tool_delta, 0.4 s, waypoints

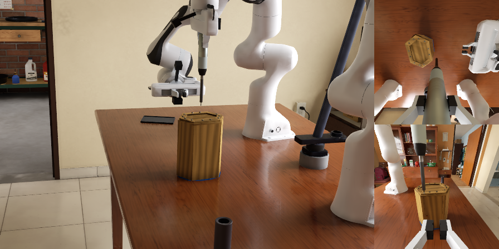R -7 399 1681, 25 4 -97, -97 0 -25, 9. L 59 200 1575, 0 100 0, -24 0 97, 31. Camera 626, 1 29 96, 100 -3 0

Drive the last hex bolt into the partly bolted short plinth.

R496506480500504500501 L481464504499502499490
